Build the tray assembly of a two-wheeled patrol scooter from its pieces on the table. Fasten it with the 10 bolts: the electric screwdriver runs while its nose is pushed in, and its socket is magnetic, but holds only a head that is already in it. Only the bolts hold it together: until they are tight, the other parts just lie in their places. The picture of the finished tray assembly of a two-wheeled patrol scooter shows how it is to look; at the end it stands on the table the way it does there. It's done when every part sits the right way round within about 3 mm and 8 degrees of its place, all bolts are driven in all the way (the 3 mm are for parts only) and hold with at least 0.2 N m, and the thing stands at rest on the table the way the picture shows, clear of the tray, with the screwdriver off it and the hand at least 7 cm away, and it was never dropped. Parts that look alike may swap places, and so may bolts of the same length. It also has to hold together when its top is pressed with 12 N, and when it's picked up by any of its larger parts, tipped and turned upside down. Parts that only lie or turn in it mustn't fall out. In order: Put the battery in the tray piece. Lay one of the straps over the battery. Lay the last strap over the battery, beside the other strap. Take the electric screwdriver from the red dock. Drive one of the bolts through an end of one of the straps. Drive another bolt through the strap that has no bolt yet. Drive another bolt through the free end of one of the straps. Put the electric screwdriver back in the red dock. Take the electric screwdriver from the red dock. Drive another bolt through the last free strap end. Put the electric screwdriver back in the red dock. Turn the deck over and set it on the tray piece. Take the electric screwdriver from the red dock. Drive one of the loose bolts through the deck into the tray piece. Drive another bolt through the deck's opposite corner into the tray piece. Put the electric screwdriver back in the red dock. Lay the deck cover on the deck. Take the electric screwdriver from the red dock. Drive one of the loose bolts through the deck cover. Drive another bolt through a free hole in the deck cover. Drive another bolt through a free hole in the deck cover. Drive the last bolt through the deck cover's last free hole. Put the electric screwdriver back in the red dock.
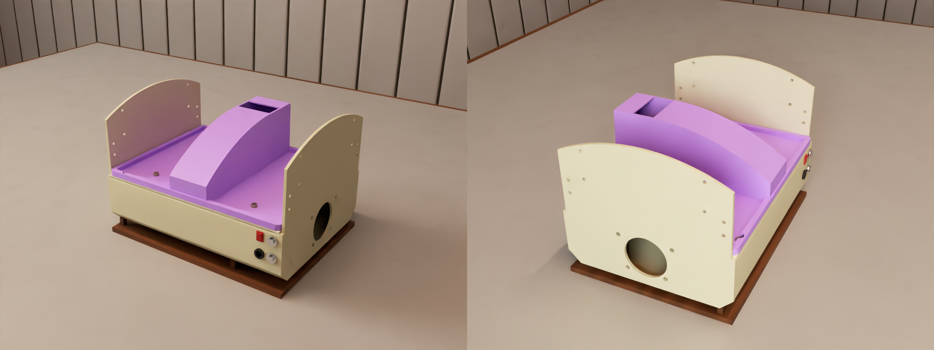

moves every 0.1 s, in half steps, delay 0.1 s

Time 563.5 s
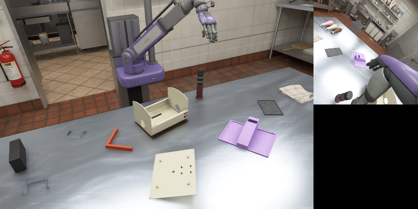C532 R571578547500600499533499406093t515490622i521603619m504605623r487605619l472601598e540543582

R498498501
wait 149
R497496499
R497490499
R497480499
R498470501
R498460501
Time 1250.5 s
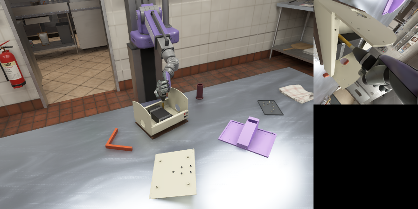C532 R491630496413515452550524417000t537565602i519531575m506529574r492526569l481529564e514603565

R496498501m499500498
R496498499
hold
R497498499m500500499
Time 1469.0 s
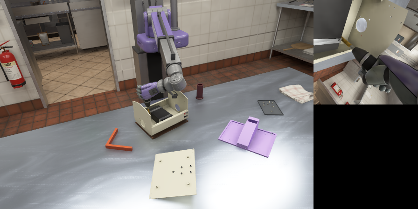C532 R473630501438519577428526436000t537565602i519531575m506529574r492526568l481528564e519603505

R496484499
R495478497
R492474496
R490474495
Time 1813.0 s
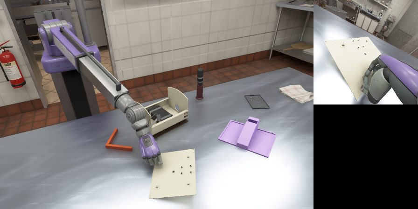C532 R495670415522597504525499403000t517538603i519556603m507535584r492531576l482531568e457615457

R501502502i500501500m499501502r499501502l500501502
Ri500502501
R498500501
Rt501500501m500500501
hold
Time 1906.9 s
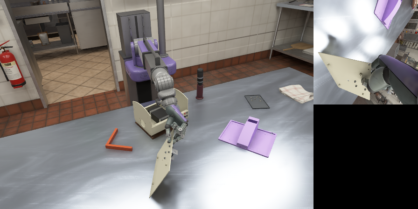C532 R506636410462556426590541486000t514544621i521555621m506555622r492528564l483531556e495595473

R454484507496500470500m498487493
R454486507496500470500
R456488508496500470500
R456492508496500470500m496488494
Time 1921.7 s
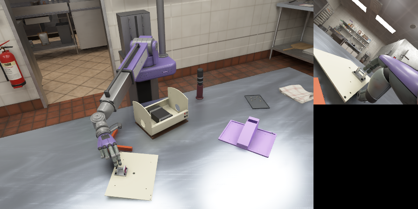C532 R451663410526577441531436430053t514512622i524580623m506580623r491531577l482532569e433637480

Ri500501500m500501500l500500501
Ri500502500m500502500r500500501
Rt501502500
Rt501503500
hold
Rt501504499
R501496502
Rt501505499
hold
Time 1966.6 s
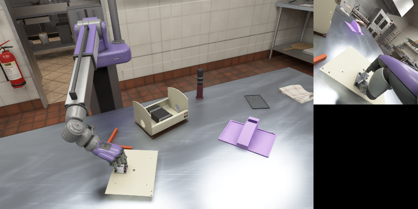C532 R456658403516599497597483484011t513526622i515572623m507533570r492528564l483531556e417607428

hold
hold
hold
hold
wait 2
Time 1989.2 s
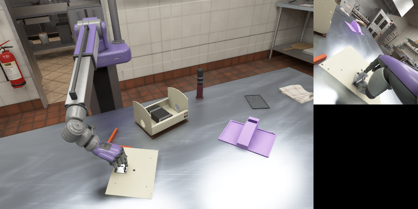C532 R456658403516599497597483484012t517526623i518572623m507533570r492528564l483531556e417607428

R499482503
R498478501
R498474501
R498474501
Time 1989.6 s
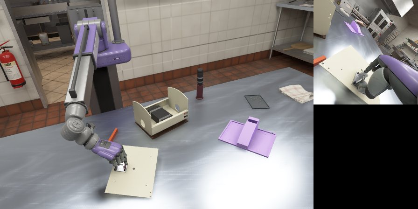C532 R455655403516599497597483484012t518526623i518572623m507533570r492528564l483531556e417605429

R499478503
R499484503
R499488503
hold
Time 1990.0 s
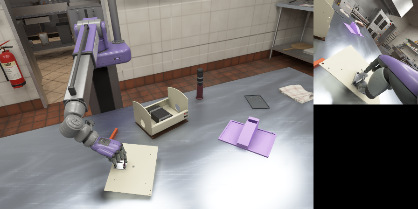C532 R456653403516599497597483484012t518526623i518572623m507533570r492528564l483531556e417603429

hold
hold
hold
hold
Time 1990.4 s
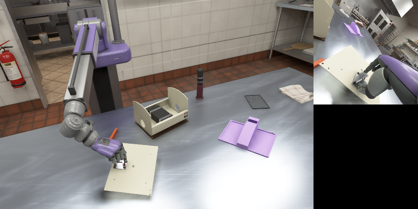C532 R456653403516599497597483484012t518526623i518572623m507533570r492528564l483531556e417602429

hold
hold
hold
hold
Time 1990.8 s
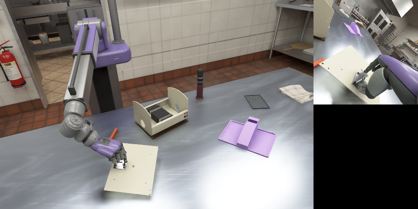C532 R456653403516599497597483484012t518526623i518572623m507533570r492528564l483531556e417602429

hold
hold
hold
hold
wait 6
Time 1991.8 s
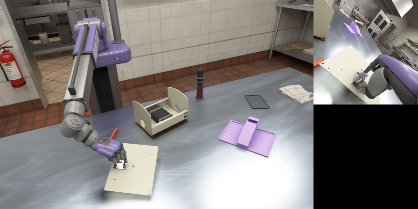C532 R456653403516599497597483484012t518526623i518572623m507533570r492528564l483531556e417602429

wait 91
R498488501
R498484501
R498476501
R499472503
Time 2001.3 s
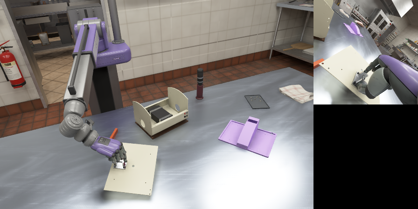C532 R455652403516599497597483484012t518526623i518572623m507533570r492528564l483531556e417601429

R499476503
hold
hold
hold
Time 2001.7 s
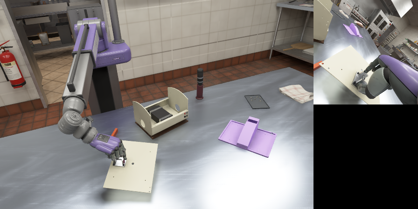C532 R455649403516599497597483484012t518526623i518572623m507533570r492528564l483531556e417599429

hold
hold
hold
hold
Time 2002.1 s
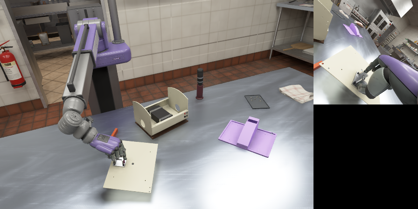C532 R455649403516599497597483484012t518526623i518572623m507533570r492528564l483531556e417599429

hold
B499499500
B496493500
B490482500
B483469500
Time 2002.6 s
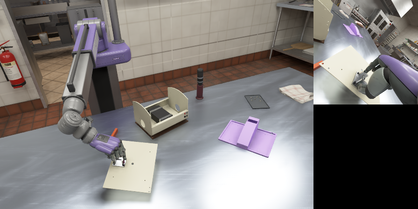C532 R454649403516599497597484484012t518526623i518572623m507533570r492528564l483531556e413599430

R492490503499500496500 B477460500
R496492501 B473453500
B471449500
B471449500
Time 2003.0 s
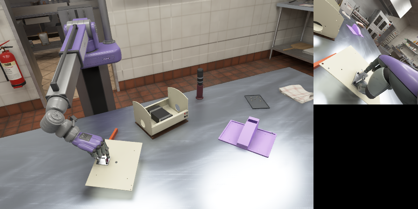C532 R432649407517599496597483485012t518526623i518572623m507533570r492528564l483531556e390599434

R498494501 B473452500
B476456501
B480465501
B486476500
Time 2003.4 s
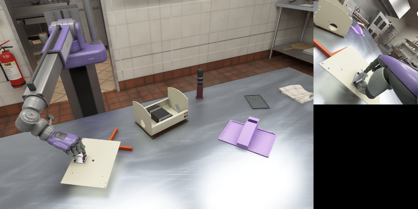C532 R411649410517599496597483485012t518526623i518572623m507533570r492528564l483531556e373599436

B493488500
hold
hold
hold
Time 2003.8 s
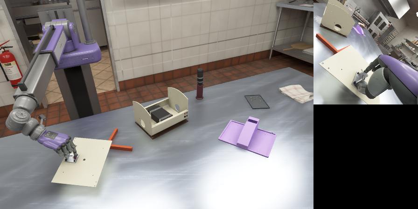C532 R404649411517599497597483485012t518526623i518572623m507533570r492528564l483531556e366599438

hold
hold
hold
hold
hold
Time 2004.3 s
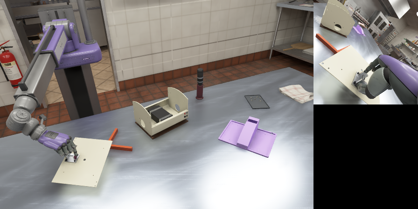C532 R404649412517599496597483485012t518526623i518572623m507533570r492528564l483531556e365599438

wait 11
R502490506
R508484512499502498500
R518476523501506496500
R528470533501510496500
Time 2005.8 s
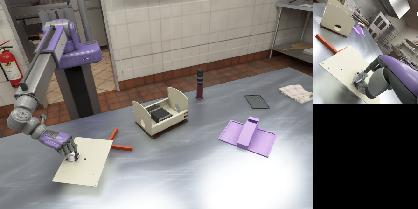C532 R405648412517599496597483484012t518526623i518572623m507533570r492528564l483531556e366598439

R535464541501512496500
R541460545501512496500
R541458545501512496500
R541456547501512496500
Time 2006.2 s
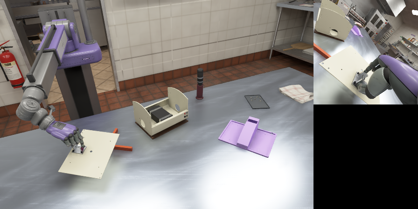C532 R413642421518598496595482476012t518526623i518572623m507533570r492528564l483531556e373592451

R539458546501512496500
R541458547501512496500
R541460547503512495500
R541458547502512493500
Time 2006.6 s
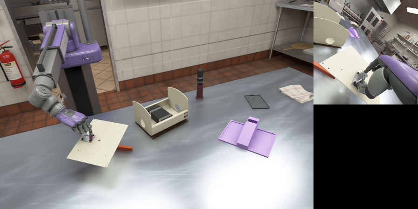C532 R422634430519598495593481467012t518526623i518572623m507533570r492528564l483531556e381586463

R539458546500512494500
R539458548501512496500
R539460546501514496500
R541460545501514496500
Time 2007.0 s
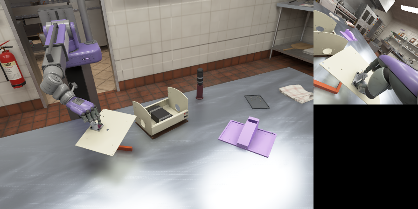C532 R431627439520598494589479459012t518526623i518572623m507533570r492528564l483531556e387581474

R541462547501512496500
R545464550500512494500t502531488
R545470550500514494500
R547474552500514494500
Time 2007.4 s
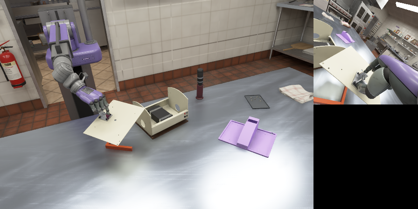C532 R440621448522597493584478451012t518526623i518572623m507533570r492528564l483531556e395576486

R547478552501514496500
R548480553501514496500t503531488
R546482554501514496500
R545482552500514494500
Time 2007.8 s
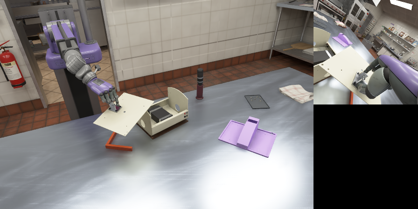C532 R450618458522597492578477442012t517526623i518572623m507533570r492528564l483531556e404574498

R545482550500514494500
R547482552501514496500
R548482553501514496500
R548482553501514496500t504531488
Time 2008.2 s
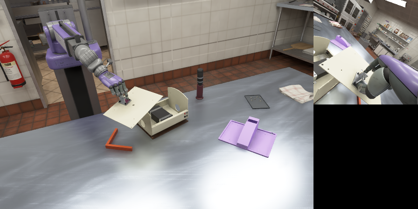C532 R460616468524597491572476435012t517526623i518572623m507533570r492528564l483531556e412572510

R547482552500514494500
R547482552501514496500
R547480552501514496500
R547480552501514496500
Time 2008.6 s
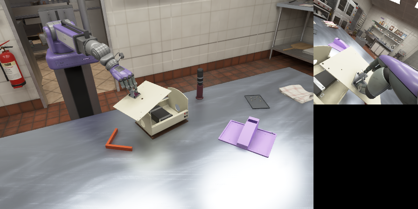C532 R470613478524596489565476428012t518526623i518572623m507533570r492528564l483531556e421571521

R549482551498514494500
R549482551499514496500
R549486551501512496500
R547492552501512496500
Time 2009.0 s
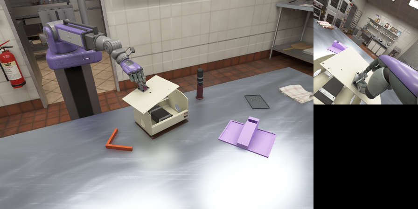C532 R481611488525596488557475421012t518526623i518572623m507533570r492528564l483531556e431569531

R541498547501512496500
R537504540499512496500
R527506529499508496500t502531488
R517506520499506496500
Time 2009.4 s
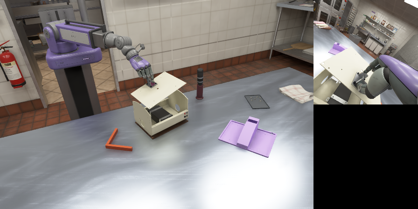C532 R489612496526596487550475417012t518526623i518572623m507533570r492528564l483531556e438570537

R508502510
R502496506
hold
hold
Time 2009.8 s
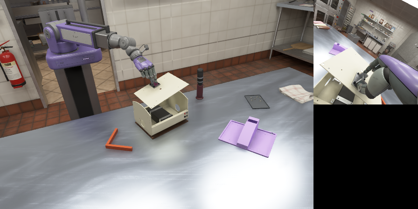C532 R492613499526596486548475416012t518526623i518572623m507533570r492528564l483531556e441572540

hold
hold
R496494501
hold
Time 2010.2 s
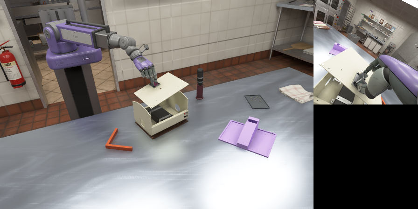C532 R492613499526596486548475416012t518526623i518572623m507533570r492528564l483531556e441572540

hold
hold
hold
hold
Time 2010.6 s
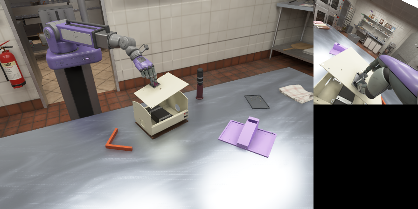C532 R492613499526596486548475416012t518526623i518572623m507533570r492528564l483531556e441572540

hold
hold
hold
hold
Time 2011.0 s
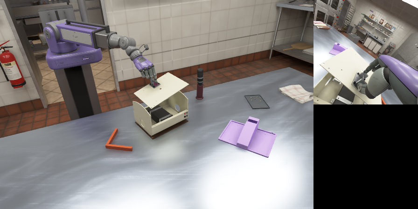C532 R492613499526596486548475416012t518526623i518572623m507533570r492528564l483531556e441572540

hold
Rt501531488
hold
hold
Rt503531488
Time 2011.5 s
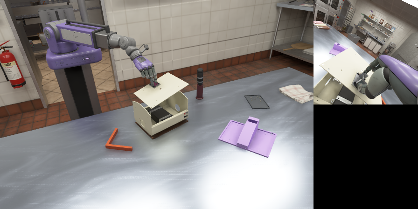C532 R492613499526596486548475416012t517526623i518572623m507533570r492528564l483531556e441572540

hold
hold
hold
hold
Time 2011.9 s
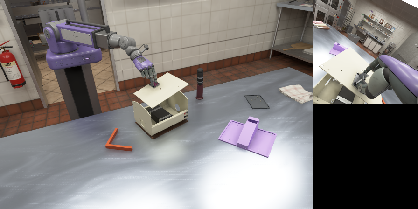C532 R492613499526596486548475416012t517526623i518572623m507533570r492528564l483531556e441572540

hold
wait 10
Rt504531488
hold
hold
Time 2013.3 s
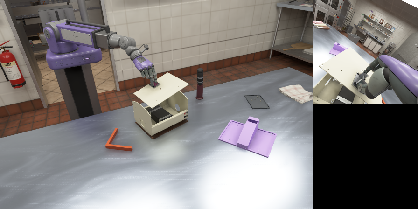C532 R492613499526596486548475416012t518526623i518572623m507533570r492528564l483531556e441572540

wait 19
Rt502531488
hold
hold
hold
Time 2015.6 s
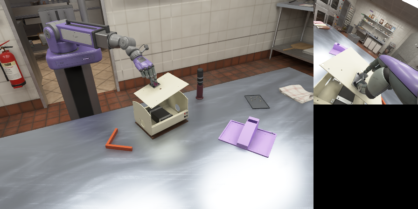C532 R492613499526596486548475416012t517526623i518572623m507533570r492528564l483531556e441572540

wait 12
R496496501
R494502502500500494500
R493512504501498491500
R491526505501498491500
R491536503500498494500
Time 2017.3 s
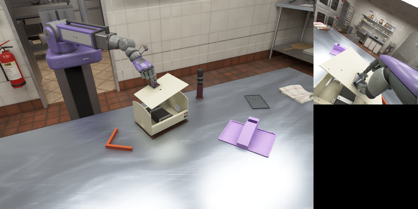C532 R492616499529595488548475416012t517526623i517572623m507533570r492528564l483531556e439575540

R492542501
R491540499
R490538497
R490534497
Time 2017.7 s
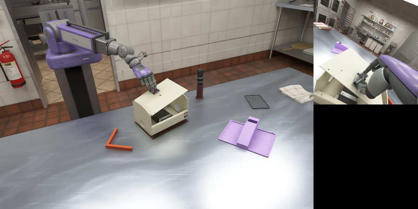C532 R491625499531594489548474416012t517526623i517572623m507533570r492528564l483531556e437583539

R493532498
R494530500
R496526501496500501500
R499524503493500504500
